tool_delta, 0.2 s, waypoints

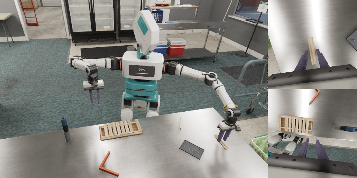R -249 773 995, 0 100 0, -98 0 -21, 32. L 673 1008 880, 0 100 0, -97 -1 -25, 38. Base. Camera 1035, 2 55 83, 100 -3 0

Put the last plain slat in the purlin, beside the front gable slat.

R500500500501500500500 L499500501499500500503 B500500500
